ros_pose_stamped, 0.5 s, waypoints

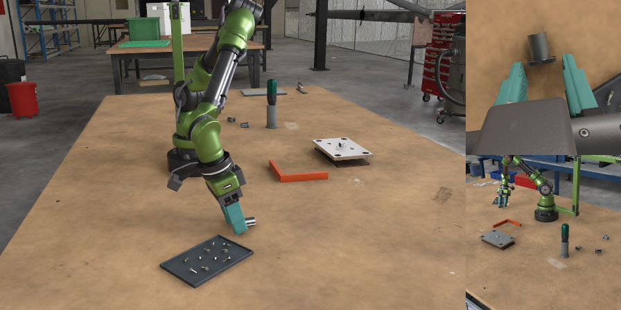R 52 -398 776, 29 5 -96, 17 -98 0, 40. Camera -70 -1216 1199, 14 94 -32, 99 -15 -2
pose: {position: {x: 0.0525, y: -0.3980, z: 0.7763}, orientation: {x: -0.985, y: -0.086, z: -0.148, w: 0.013}}
gripper: {position: 0.0405}

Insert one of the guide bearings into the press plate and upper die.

pose: {position: {x: 0.0525, y: -0.3980, z: 0.7792}, orientation: {x: -0.985, y: -0.086, z: -0.148, w: 0.013}}
gripper: {position: 0.0005}
